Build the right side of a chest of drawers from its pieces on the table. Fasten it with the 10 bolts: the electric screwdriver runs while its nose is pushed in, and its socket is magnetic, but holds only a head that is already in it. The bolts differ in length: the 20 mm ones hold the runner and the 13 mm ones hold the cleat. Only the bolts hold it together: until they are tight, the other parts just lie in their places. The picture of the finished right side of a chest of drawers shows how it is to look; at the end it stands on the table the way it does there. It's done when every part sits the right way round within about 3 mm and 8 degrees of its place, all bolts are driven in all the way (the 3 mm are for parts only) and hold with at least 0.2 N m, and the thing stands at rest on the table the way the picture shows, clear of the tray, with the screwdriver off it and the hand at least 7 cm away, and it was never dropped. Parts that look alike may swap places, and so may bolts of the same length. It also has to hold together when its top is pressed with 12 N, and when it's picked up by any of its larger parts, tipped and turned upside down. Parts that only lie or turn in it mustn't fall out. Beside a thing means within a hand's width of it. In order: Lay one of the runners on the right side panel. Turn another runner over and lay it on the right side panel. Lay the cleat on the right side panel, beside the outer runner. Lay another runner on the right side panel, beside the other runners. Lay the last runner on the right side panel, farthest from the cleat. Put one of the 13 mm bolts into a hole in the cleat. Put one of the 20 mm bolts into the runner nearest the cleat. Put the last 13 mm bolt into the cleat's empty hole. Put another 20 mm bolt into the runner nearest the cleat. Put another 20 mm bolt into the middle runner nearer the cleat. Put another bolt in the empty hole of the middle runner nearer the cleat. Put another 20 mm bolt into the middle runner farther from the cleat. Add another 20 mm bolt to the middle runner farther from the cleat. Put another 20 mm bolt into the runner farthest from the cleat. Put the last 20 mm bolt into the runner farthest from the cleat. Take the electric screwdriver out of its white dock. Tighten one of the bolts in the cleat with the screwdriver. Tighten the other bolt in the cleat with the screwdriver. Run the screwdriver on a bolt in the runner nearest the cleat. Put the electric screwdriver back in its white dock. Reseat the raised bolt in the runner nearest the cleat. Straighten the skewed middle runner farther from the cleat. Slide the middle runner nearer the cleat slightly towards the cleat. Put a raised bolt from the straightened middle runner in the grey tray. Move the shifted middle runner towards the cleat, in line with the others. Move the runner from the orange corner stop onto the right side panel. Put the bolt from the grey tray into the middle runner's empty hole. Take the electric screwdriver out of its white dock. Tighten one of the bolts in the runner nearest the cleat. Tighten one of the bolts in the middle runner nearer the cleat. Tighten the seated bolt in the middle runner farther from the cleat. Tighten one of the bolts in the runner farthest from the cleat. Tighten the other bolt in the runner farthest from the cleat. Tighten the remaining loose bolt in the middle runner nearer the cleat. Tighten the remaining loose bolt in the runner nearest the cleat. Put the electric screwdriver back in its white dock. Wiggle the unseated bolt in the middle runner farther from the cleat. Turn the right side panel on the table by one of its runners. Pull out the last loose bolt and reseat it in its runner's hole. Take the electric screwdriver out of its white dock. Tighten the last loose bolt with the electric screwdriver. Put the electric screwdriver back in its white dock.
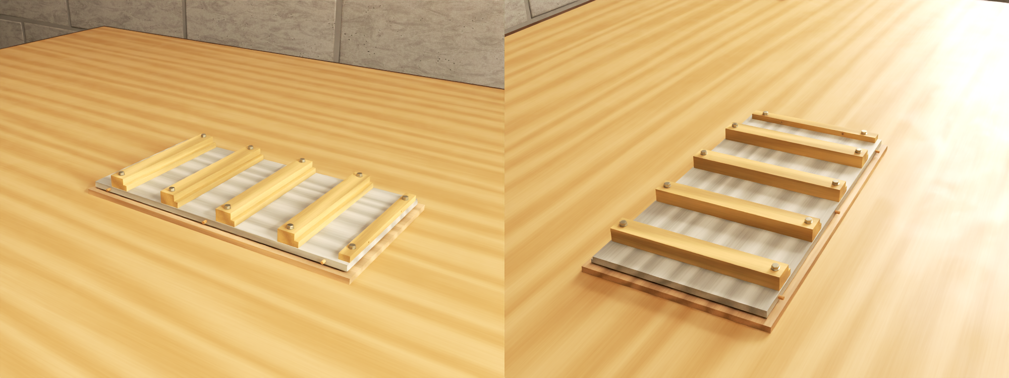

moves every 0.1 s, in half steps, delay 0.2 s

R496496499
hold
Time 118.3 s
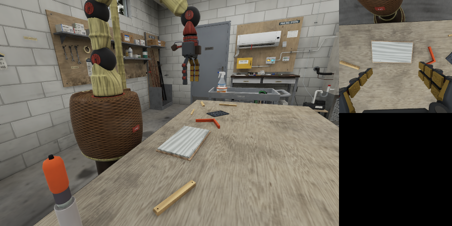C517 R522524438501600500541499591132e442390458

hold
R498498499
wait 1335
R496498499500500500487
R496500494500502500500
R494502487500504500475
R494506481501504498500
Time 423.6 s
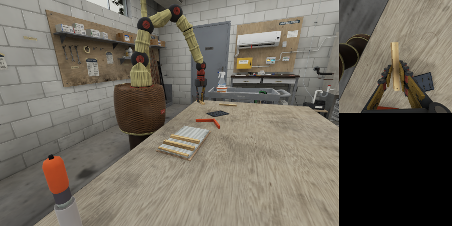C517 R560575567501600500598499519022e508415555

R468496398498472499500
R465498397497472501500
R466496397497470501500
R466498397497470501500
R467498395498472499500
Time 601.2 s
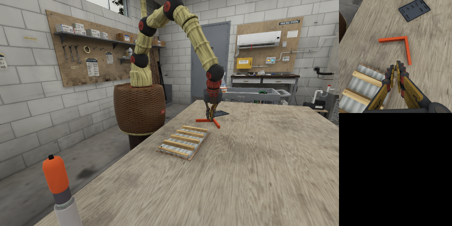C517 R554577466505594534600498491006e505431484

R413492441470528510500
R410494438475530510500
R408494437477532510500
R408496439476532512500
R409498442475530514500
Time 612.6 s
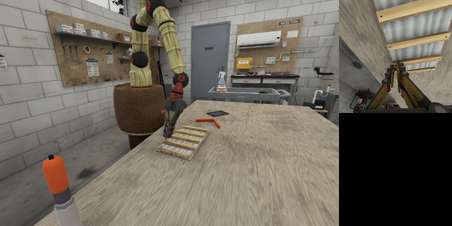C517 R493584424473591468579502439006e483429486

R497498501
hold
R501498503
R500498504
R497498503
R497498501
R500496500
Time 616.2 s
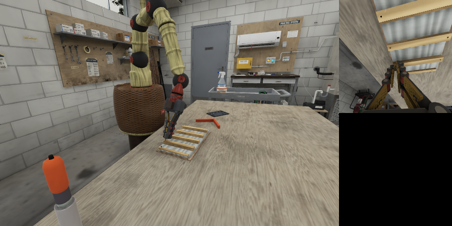C517 R493585424473591468579502439006e483430486

R499502502
R499500502498500499507
hold
hold
hold
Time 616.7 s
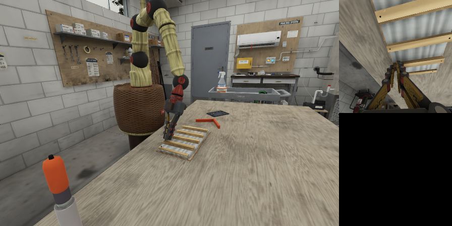C517 R493587424473591468579502439006e483431485

hold
hold
hold
R499490502
R499482504
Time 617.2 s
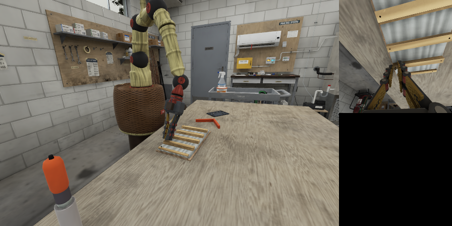C517 R493587424473591468579502439013e483431485

R502472505501500498500
R506466513503498497500
R517464528506496496500
R530468546509494493503
R547476563515492489500
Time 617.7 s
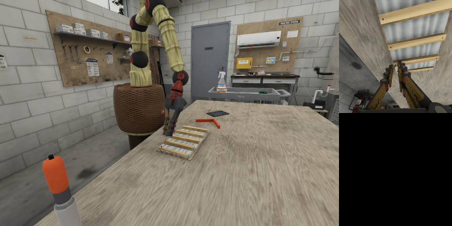C517 R494581425475591468580501440013e482427487

R556482577518490486500
R559486582520488486500
R558488584520486486495
R560488585520484486500
R562488584517480489500
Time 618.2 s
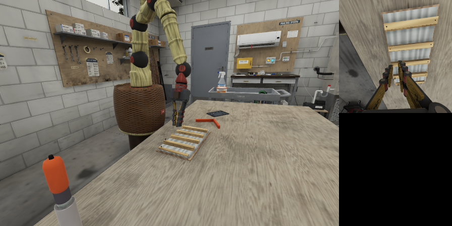C517 R507576444487597480585501447016e484417494

R564492584514476492505
R566498585511470494500e541490522
R563500586510466495500
R564498584508464497500
R562500584507464498500
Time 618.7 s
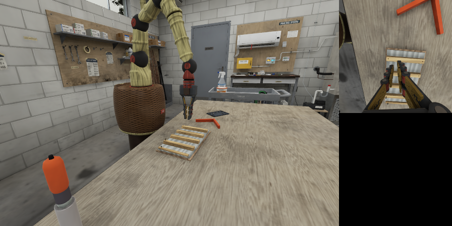C517 R524574465496599489594500467011e490412501

R565500583505464498500
R565500583505464498500
R562500584507464498500
R563498582507464498500
R564498580507464498500
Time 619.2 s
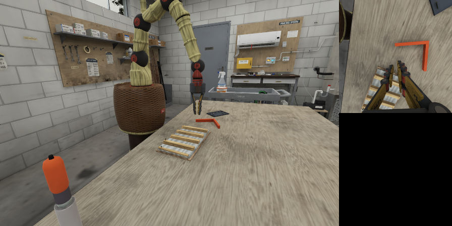C517 R541575487500600493600500499011e500411511

R564500580507464498500
R561502581507466498500
R560504583504470500500
R560506583504474500500
R560512583504480500500
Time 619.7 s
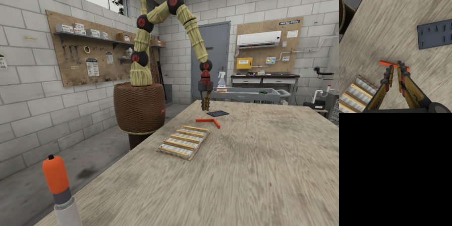C517 R558575509501600497595500531011e509413522

R559516580503486499500
R559516580503488499500
R558518578503488499500
R551524569503490499500
R539528555501494498500
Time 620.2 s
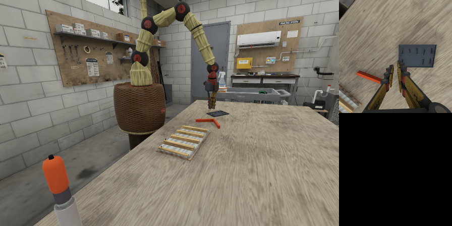C517 R575579531501600498589500545011e519420534

R526530538501496498500
R515526523
R503520508
R497512501
hold
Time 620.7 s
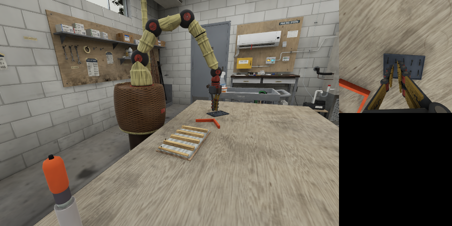C517 R583587542501600498587500549011e527428542

R498498499501498498500
R498496499
hold
hold
hold
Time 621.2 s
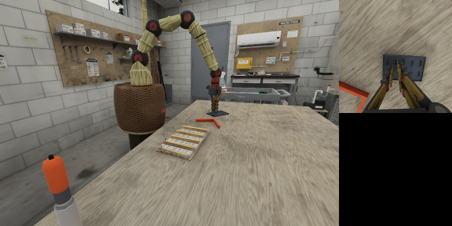C517 R583589542502600499587499550011e527430542

hold
hold
R498496499
hold
hold
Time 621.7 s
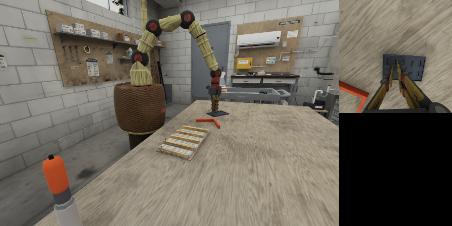C517 R583588542502600499587499550011e527430542

hold
hold
hold
hold
hold
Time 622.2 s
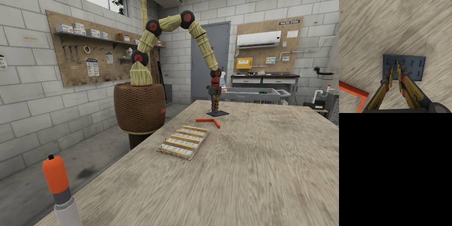C517 R583588542502600499587499550011e527430542

hold
hold
hold
hold
hold
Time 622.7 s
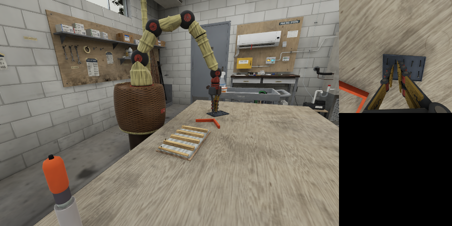C517 R583588542502600499587499550011e527430542

hold
hold
hold
hold
hold
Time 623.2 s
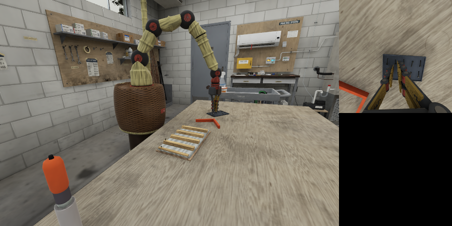C517 R583588542502600499587499550011e527430542

hold
hold
hold
hold
hold
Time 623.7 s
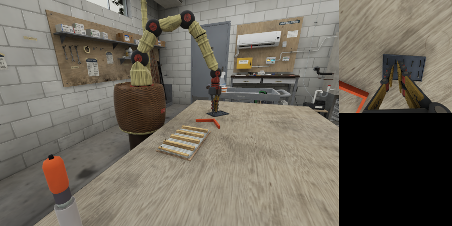C517 R583588542502600499587499550011e527430542

hold
hold
hold
hold
hold
